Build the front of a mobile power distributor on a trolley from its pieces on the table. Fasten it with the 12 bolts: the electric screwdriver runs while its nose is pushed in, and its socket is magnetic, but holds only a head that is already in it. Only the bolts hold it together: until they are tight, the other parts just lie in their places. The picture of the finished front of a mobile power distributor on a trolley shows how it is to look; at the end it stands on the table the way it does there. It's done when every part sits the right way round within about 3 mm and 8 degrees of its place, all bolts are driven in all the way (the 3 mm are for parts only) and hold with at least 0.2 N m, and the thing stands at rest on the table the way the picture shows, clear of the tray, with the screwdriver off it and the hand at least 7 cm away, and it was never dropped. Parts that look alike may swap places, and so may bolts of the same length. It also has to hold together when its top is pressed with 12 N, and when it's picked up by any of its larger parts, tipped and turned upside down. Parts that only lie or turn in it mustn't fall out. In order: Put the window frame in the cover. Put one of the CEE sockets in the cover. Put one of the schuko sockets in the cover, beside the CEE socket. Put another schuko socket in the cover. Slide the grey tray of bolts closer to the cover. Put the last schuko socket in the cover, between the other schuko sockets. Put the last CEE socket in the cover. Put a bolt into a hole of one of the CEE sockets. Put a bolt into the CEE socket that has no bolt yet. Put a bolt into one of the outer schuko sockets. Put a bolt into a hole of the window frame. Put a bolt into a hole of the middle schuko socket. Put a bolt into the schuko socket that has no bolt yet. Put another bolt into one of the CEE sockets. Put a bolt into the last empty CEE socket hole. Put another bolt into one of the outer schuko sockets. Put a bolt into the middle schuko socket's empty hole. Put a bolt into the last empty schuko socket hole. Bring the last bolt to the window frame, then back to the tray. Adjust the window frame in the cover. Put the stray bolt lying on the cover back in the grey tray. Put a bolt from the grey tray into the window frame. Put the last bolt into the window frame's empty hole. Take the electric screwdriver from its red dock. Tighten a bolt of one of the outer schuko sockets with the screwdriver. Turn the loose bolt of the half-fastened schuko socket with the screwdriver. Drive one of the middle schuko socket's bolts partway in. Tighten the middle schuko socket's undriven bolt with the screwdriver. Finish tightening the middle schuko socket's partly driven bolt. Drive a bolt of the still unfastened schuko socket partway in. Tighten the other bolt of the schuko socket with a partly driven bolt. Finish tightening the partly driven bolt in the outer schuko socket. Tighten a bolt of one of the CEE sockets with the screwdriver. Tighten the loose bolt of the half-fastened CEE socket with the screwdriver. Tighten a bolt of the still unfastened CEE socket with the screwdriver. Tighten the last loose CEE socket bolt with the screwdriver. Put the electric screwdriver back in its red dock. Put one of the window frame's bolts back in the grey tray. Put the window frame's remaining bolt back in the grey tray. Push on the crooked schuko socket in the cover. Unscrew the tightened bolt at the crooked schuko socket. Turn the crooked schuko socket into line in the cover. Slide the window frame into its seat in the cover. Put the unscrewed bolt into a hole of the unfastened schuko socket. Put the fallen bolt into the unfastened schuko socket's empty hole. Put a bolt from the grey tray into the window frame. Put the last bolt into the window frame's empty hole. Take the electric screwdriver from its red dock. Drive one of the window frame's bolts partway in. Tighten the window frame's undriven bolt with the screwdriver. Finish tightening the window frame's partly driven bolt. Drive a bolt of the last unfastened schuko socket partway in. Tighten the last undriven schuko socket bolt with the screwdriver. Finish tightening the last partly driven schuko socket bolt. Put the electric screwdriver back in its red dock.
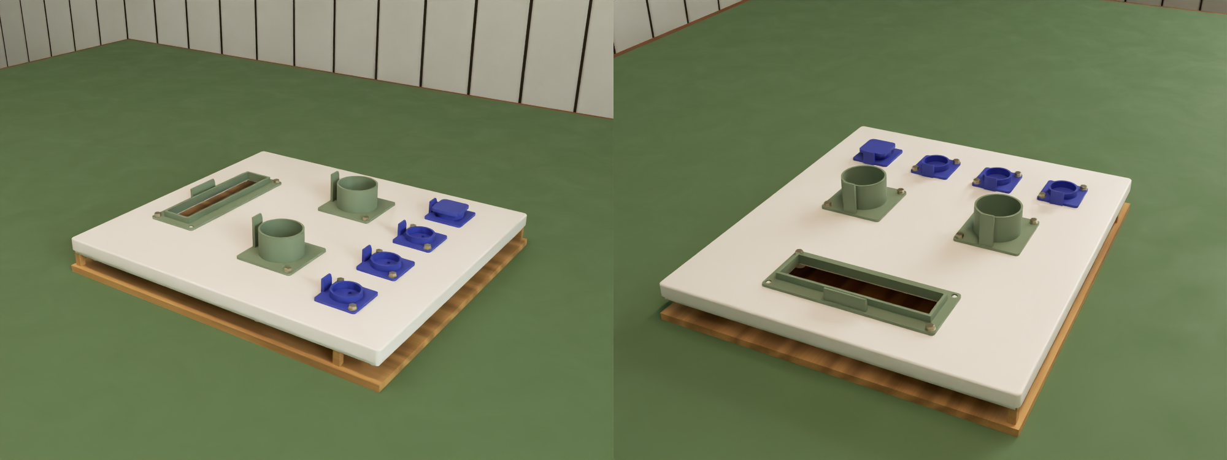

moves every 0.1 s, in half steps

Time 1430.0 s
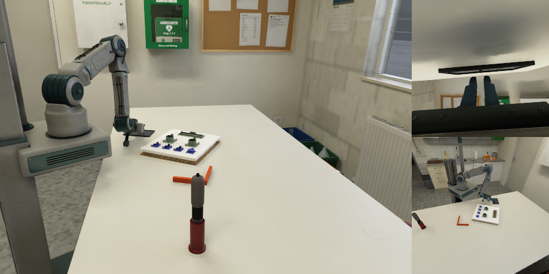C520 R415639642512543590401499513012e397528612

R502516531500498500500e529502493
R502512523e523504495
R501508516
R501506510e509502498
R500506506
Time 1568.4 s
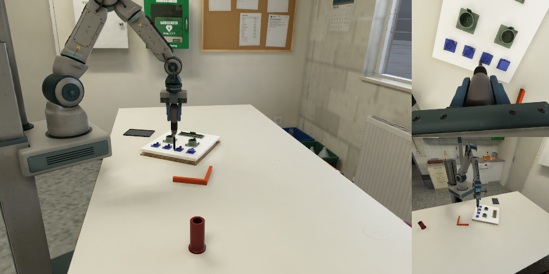C520 R470601569499600501600501505034e410478559

hold
R503498497
hold
hold
R502498496
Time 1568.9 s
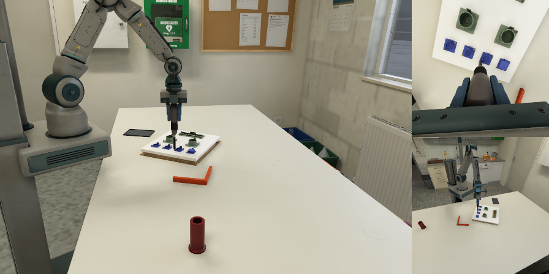C520 R470601569500600500600500505034e410479560

hold
hold
hold
hold
hold
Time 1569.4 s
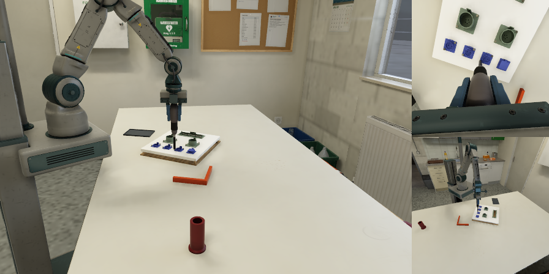C520 R470601569500600500600500505034e410478559

hold
hold
hold
hold
hold
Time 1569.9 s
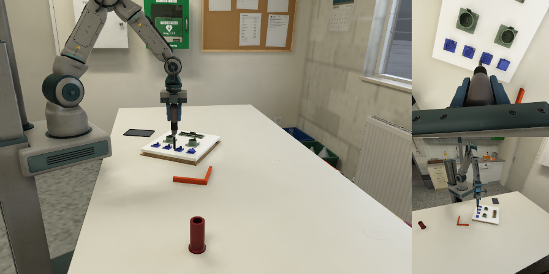C520 R470601569500600500600500505034e410478559

hold
hold
hold
hold
hold
hold
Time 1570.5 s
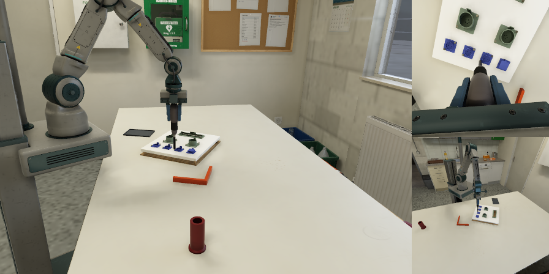C520 R470601569500600500600500505034e410478559

hold
hold
hold
hold
hold
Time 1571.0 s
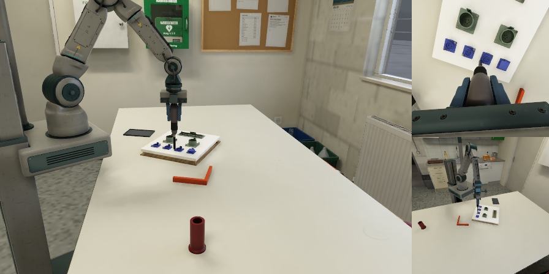C520 R470601569500600500600500505034e410478559

hold
hold
hold
hold
hold
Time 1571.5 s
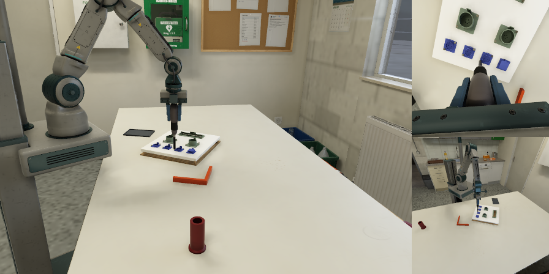C520 R470601569500600500600500505034e410478559

hold
hold
hold
hold
hold
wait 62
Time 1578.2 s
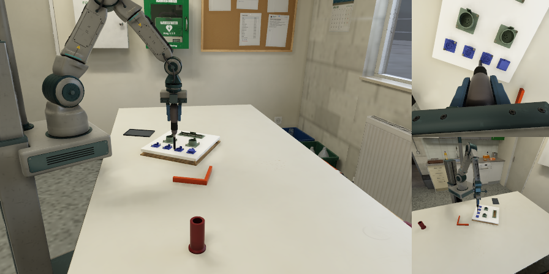C520 R470601569500600500600500505034e410478559

hold
hold
hold
hold
hold
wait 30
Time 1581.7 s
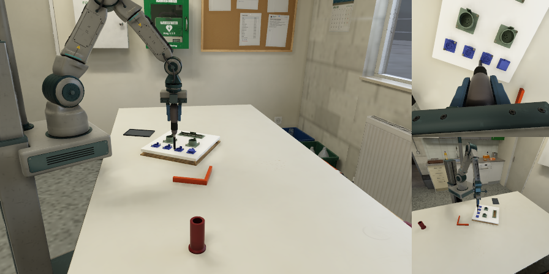C520 R470601569500600500600500505034e410478560

hold
hold
hold
hold
hold
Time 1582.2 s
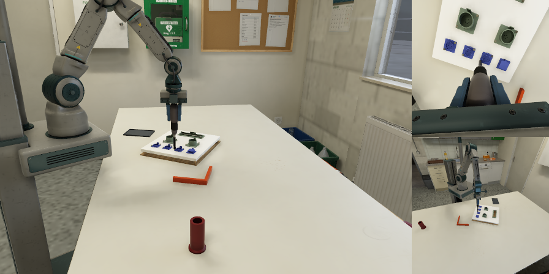C520 R470601569500600500600500505034e410478560

hold
hold
hold
hold
hold
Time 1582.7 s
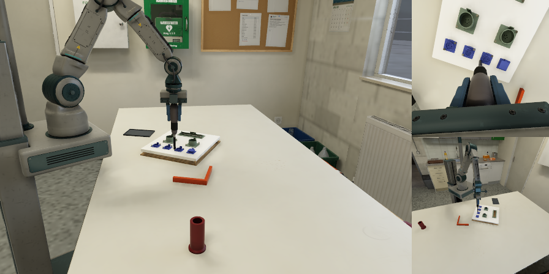C520 R470601569500600500600500505034e410478560

hold
hold
hold
hold
hold
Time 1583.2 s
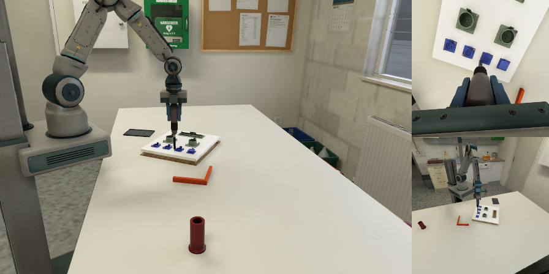C520 R470601569500600500600500505034e410478560

hold
hold
hold
hold
hold
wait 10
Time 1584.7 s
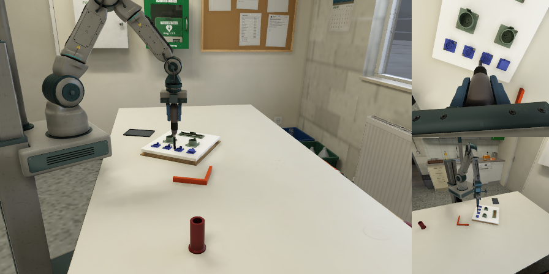C520 R470601569500600500600500505034e410478560

hold
hold
hold
hold
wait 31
R501498499
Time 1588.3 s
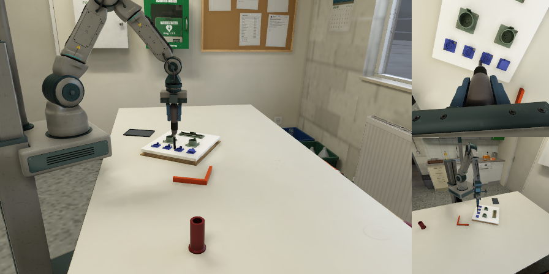C520 R470601569500600500600500505034e410478560

hold
hold
R501496499
hold
R501494499
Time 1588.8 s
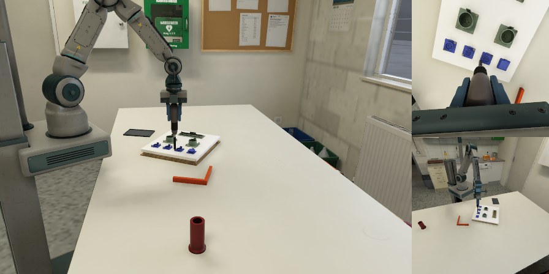C520 R470601569500600499600500505034e410479560

hold
hold
hold
hold
hold
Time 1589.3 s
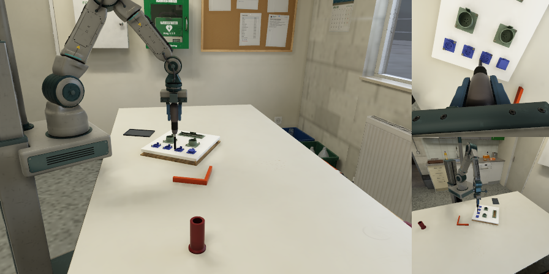C520 R470600568501600499600499505034e409478560

hold
hold
hold
hold
hold
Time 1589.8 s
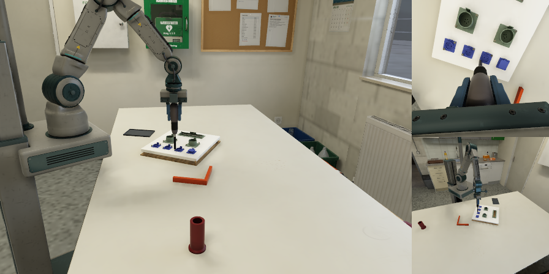C520 R470600569500600499600500505034e409478560

hold
hold
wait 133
R500494500
R500490500
R499478499
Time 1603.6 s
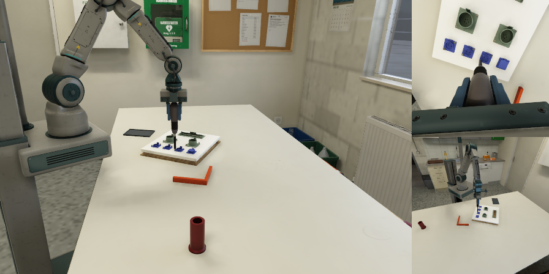C520 R470600569500600499600500505034e409478560

R499466499
R499460499
R500464497
R501476499
R500488500
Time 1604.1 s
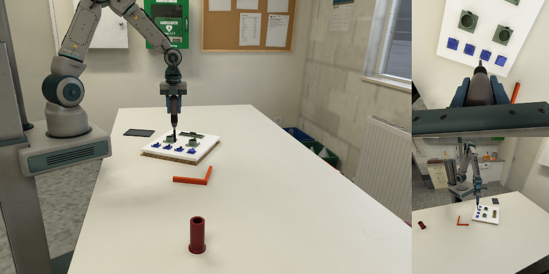C520 R470592568501600499600499505034e405475556

hold
hold
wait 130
R500498500500504500500
R498498504500512500500
R497498508500524500500
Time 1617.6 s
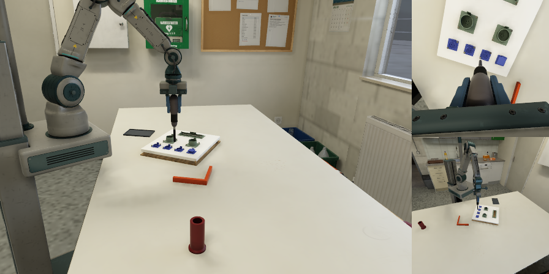C520 R470592568500600499600500501034e404475556

R495498513500540500500e489504518
R492498515500556500500
R491498519500568500500
R489498521500574500500
R489496521500576500500
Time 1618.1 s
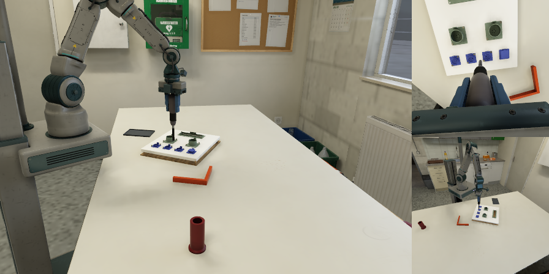C520 R468592572500600499591500458034e401476562

R489496521500576500500e479508530
R491496519500570500500
R492498518500560500500
R495498513500544500500
R495498507500528500500
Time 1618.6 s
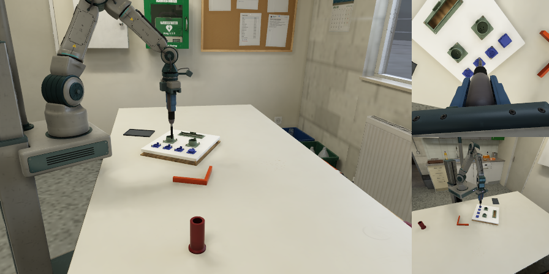C520 R466591577499600499548500412034e397478568

R497498503500512500500
hold
hold
hold
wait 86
R500500500
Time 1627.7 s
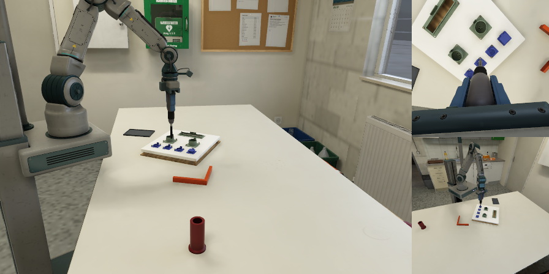C520 R466591578499600499543500410034e396478569

R500510500
R500522500
R499532501
R500534500501502499500
R499524499
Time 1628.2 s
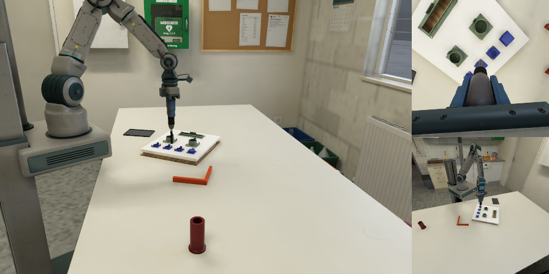C520 R466598578500600500543500410034e399481571

R499512499
hold
R500500500
hold
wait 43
R500502500501498501500
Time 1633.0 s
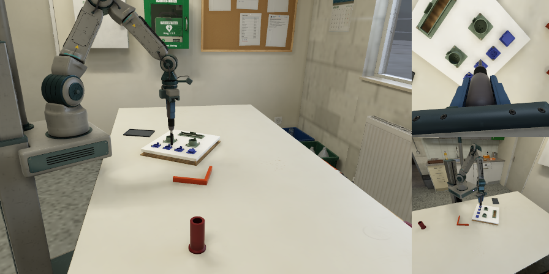C520 R466599578500600500543500410034e400481572

R499504499
R500504497
R500502500
R500500500
hold
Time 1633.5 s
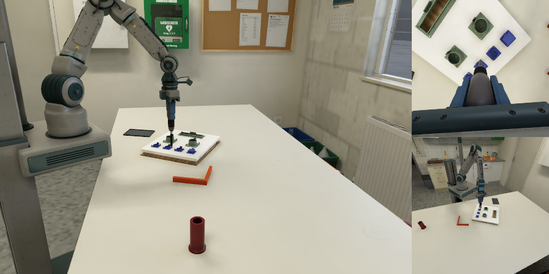C520 R466600578499600500543500410034e401481572

R500502497500500500500
hold
hold
hold
hold
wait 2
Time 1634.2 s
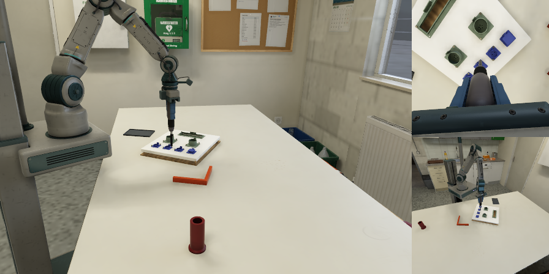C520 R466600577499600500543501410034e401481572

hold
hold
hold
hold
hold
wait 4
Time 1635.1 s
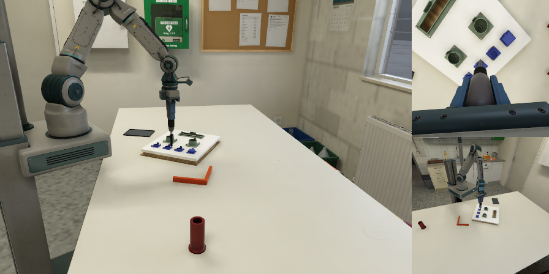C520 R466600577499600500543501410034e401481572

hold
hold
hold
hold
hold
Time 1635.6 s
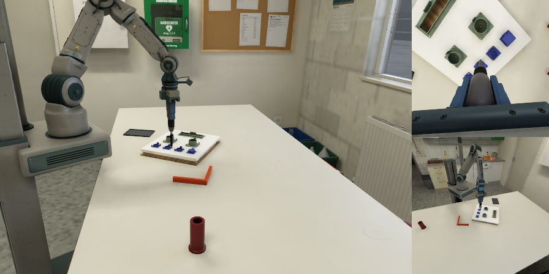C520 R466600577499600500543501410034e401481572

hold
hold
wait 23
R500504500
R500506500
hold
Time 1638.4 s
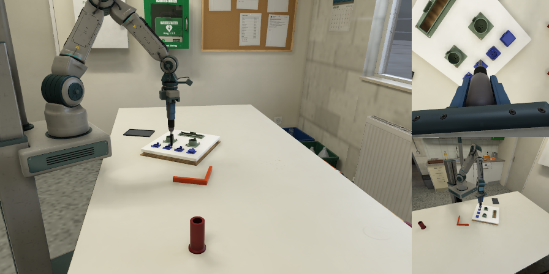C520 R466601577499600500543501410034e402482572

R500504500
hold
R499502501
hold
hold
R500502500
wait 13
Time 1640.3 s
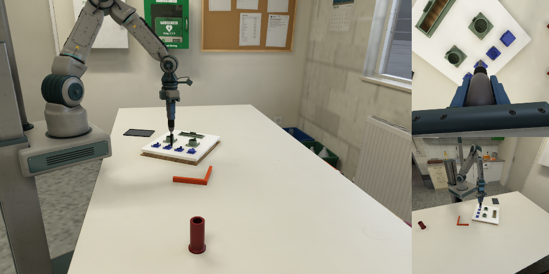C520 R466601578499600500543500410034e401482572

hold
hold
hold
hold
hold
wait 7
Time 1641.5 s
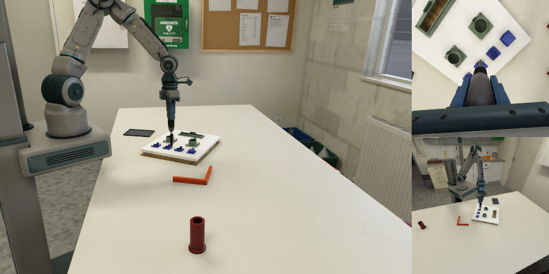C520 R466601578499600500543500410034e401482572

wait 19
R500504500
hold
hold
hold
hold
hold
R500502500
R500500500
hold
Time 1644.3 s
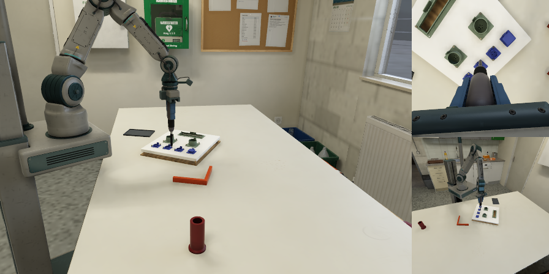C520 R466601578499600500543500410034e401482572

hold
hold
hold
hold
hold
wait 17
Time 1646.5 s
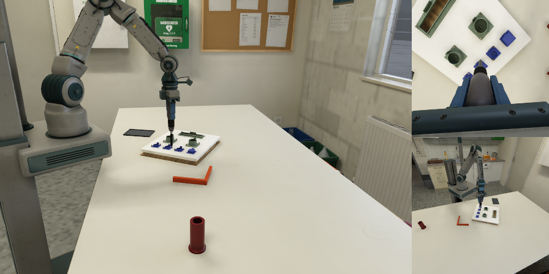C520 R466600578499600500543500410034e401482572

hold
hold
hold
hold
hold
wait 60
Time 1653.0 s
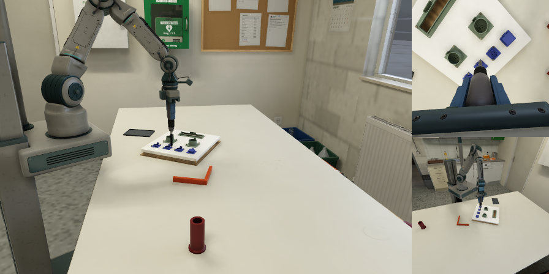C520 R466600578499600500543500410034e401482572

hold
hold
hold
hold
hold
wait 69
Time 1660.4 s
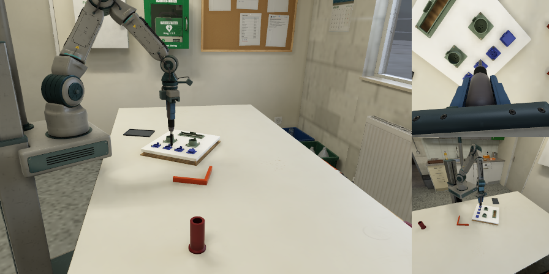C520 R466600578499600500543500410034e401482572

hold
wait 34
R500498500
R500494500
R500482500
R497470497e482490495
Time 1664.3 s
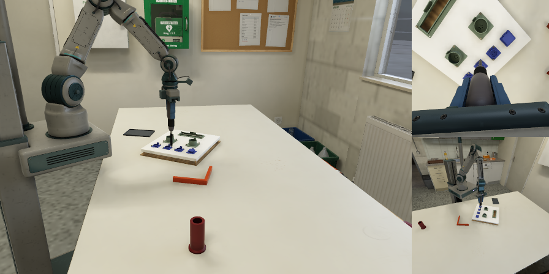C520 R466599578499600500543500410034e401481571

R489464494
R476464489
R469470485
R465480483
R469490487
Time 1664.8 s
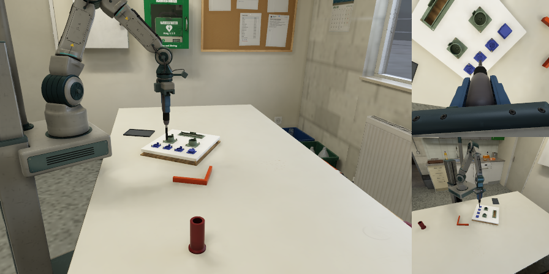C520 R460592575499600500543500410034e393476565

R478494491499500501500
R489496494
hold
hold
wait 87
R499500501
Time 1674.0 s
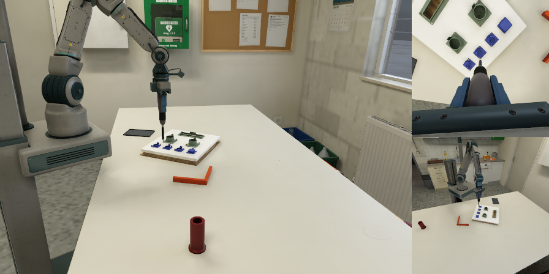C520 R457591573499600500543500410034e391474563

R499510501
R499522501
R499530501
R499532501
R499524501
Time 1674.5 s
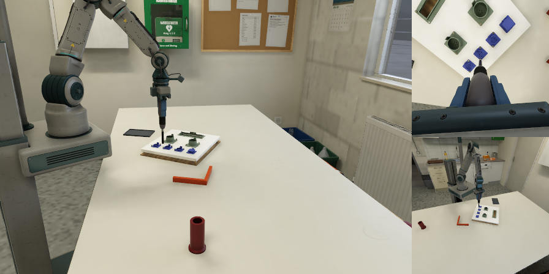C520 R456597574499600500543500410034e394476566

R500514500
R500504500
R500500500
hold
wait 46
R501500499
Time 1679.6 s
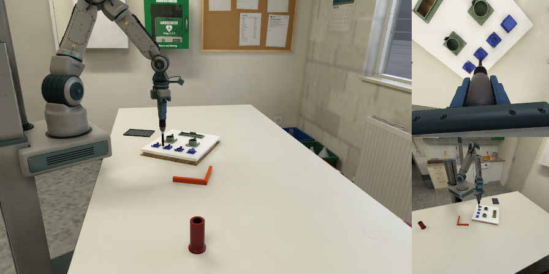C520 R457599574499600500543500410034e395477568

R501502499500500497500
R500502500
R497502500500500500500
R499502501
R500502500500490500500
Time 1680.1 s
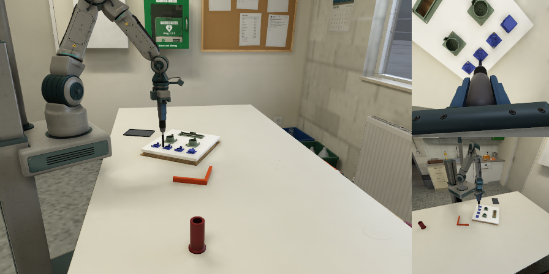C520 R457600574499600499543500410034e396478568

R500500500500468500500
R499500499500450500500
R500500500500442500500
R500500500500442500500
R500500500500442500500
